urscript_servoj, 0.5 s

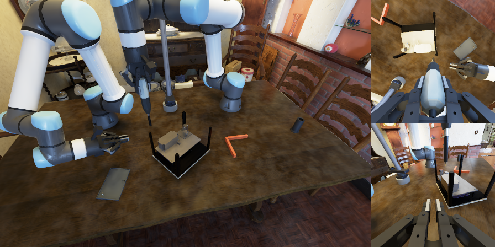R joints -25 13 122 65 52 19, 390 -262 903, -40 88 -26, 92 39 -10, 10. L joints 48 20 61 80 90 -102, 383 -131 1145, -1 1 -100, 50 -86 -2, 32. Camera 957 -88 1446, -74 15 -66, 20 98 0
servoj([-0.4441, 0.2303, 2.1280, 1.1366, 0.8992, 0.3253]) # right
rq_move(225) # right
servoj([0.8312, 0.3408, 1.0673, 1.3920, 1.5751, -1.7831]) # left
rq_move(158) # left

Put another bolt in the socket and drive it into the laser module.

servoj([-0.4281, 0.0889, 2.2128, 1.5145, 0.9031, 0.7773]) # right
servoj([0.8177, 0.3174, 1.2857, 1.5809, 1.5968, -1.7970]) # left
rq_move(188) # left
